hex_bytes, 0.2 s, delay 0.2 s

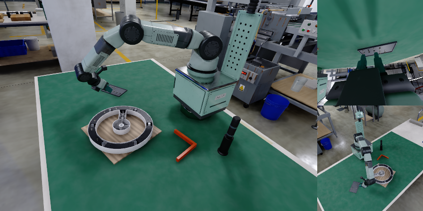R -277 558 920, 33 75 57, -86 0 50, 25. Camera 616, 4 58 81, 100 -6 0

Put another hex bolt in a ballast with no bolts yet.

7C987888F80475F7FDBBE
